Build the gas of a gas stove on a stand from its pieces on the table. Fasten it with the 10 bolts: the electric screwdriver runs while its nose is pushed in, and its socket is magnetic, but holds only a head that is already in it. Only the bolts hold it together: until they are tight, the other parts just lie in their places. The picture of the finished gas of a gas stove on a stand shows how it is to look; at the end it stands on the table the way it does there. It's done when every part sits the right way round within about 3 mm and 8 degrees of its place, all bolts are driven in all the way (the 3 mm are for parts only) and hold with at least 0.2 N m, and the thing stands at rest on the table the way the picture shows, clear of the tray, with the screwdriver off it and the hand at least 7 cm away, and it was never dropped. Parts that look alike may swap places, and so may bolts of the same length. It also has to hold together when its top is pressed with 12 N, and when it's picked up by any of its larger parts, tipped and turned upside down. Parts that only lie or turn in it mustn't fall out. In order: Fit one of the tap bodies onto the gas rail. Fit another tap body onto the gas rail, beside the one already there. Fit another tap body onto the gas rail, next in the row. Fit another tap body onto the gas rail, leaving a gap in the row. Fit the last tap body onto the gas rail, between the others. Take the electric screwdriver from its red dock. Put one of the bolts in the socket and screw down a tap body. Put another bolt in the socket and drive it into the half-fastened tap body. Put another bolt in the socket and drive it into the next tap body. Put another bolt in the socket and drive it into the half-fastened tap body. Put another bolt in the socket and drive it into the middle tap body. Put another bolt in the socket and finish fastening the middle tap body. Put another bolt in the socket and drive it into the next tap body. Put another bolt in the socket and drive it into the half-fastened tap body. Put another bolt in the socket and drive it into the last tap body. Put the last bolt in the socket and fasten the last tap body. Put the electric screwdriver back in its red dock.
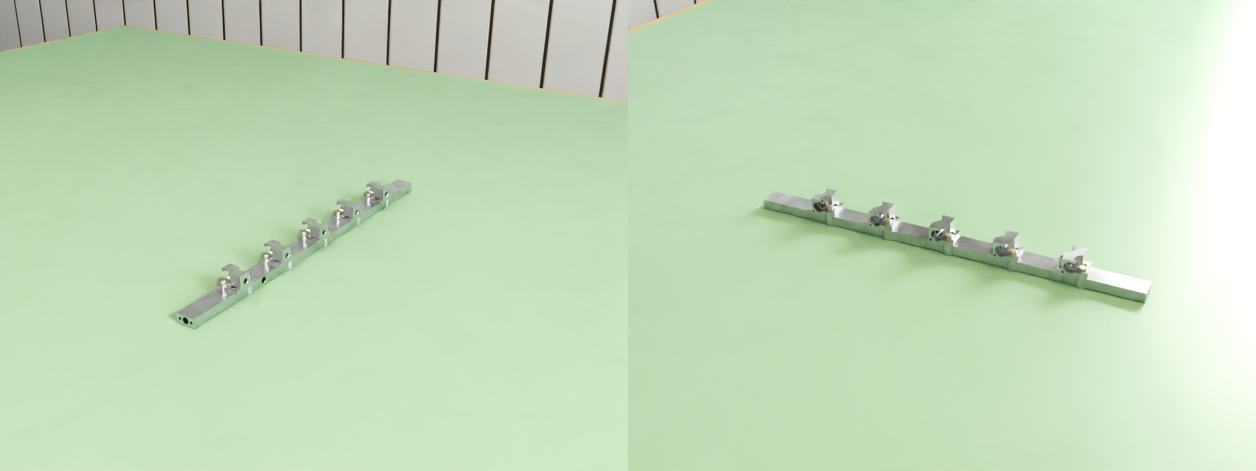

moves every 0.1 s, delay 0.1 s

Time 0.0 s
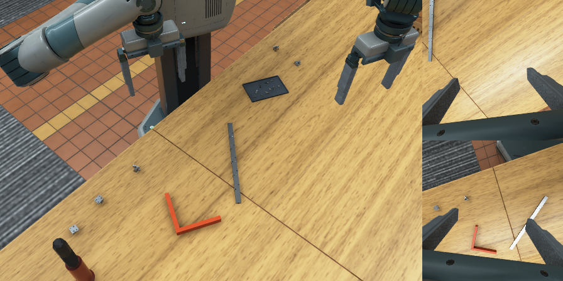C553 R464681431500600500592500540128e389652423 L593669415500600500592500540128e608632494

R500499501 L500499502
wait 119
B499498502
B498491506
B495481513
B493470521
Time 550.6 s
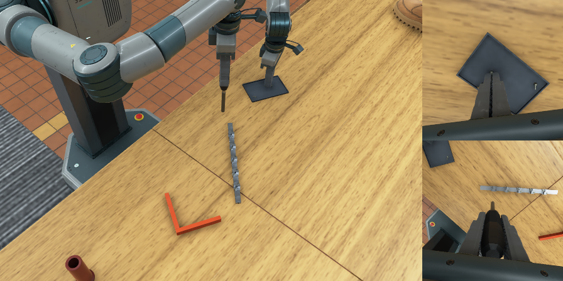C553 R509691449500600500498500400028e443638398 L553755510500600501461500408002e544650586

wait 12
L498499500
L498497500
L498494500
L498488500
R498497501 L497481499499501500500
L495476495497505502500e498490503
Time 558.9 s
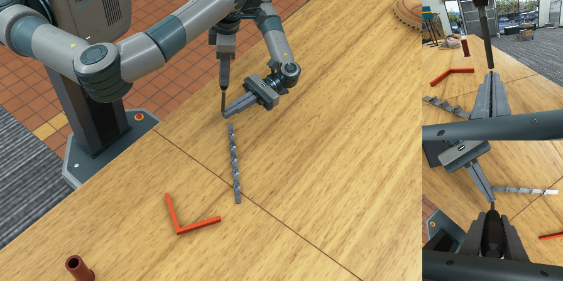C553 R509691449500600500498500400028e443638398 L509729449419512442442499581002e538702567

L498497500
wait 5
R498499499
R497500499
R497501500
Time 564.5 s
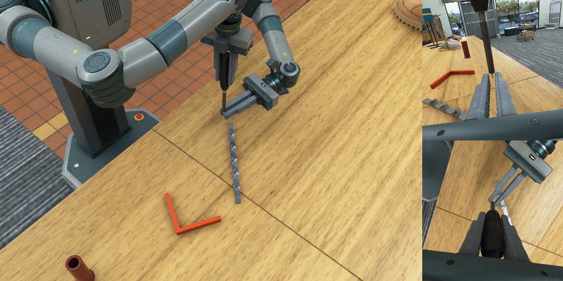C553 R509692449500600501591500458028e443642398 L509728449419512442442500581011e538702567

L508502499502501498500
R499499500 L510506494503501495500
R500502498 L510511480506502490500
R502506495e500501500 L510517467509503486497e508481454
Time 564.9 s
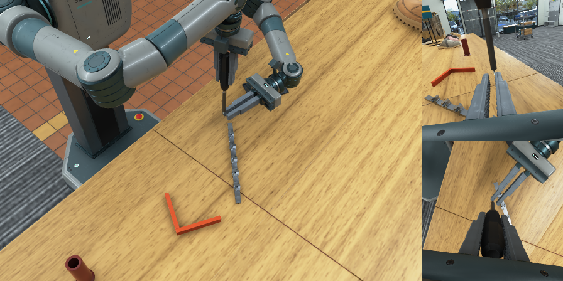C553 R510692449500600500591500458028e443642398 L512730448419515443443500582011e538701565

R506514490 L508521453512504482500
R510523484 L506523444514505479494
R513532479 L505524444513504479500
R516538476 L505525450512504480500
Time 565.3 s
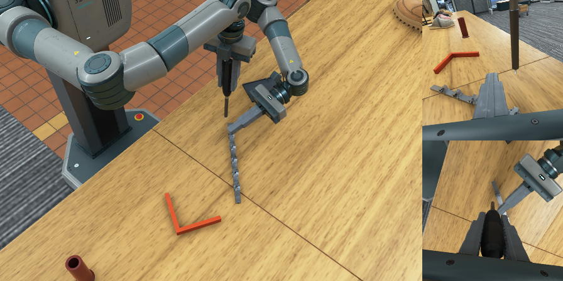C553 R512697446500600501591501458028e443643397 L515736435421535450447500585000e540695550

R516539477500500500500 L505524463509503485500
R515537480 L504521475506502489500
R510531485 L502517487
R506524491 L500512494
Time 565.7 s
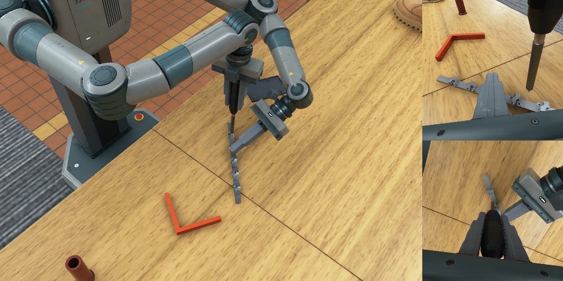C553 R517709439499600501591501458028e444650397 L516743423425551457450499586000e538690532

R503516496 L499507498
R501510498
hold
hold
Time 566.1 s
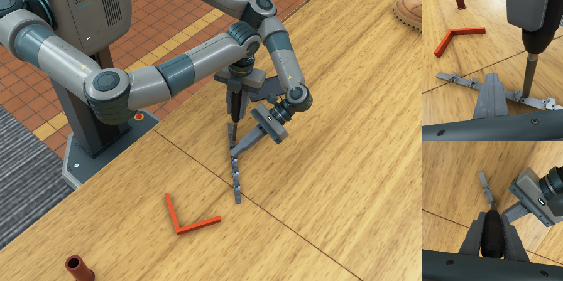C553 R519715438500600501591501458028e444654397 L517746422426552457450500586000e537690529

hold
hold
hold
hold
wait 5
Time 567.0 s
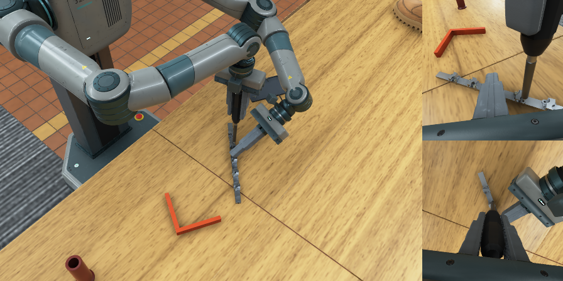C553 R519715438500600501591501458028e444654397 L517746422426552457449500586000e537690529

hold
hold
hold
hold
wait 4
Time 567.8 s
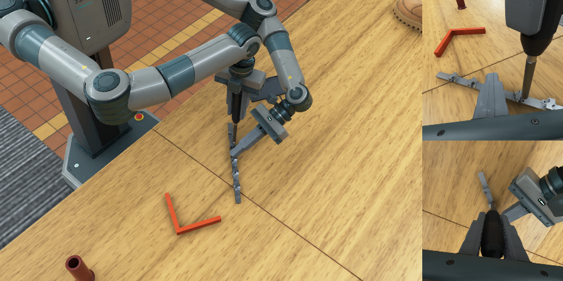C553 R519715438500600501591501458028e444654397 L517746422426552457449500586000e537690529

hold
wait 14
R498499500
R499500500
R499501499
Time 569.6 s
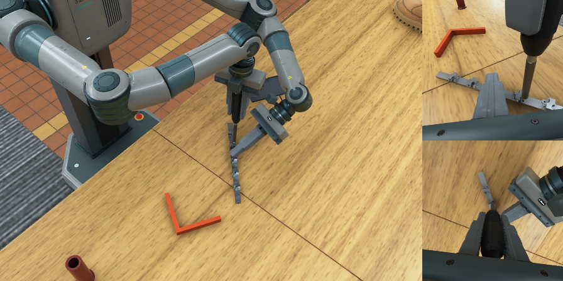C553 R519715438500600501591501458028e444654397 L517746422426552457449500586000e537690529

R499502499
R499503500
R499503500
R499502501
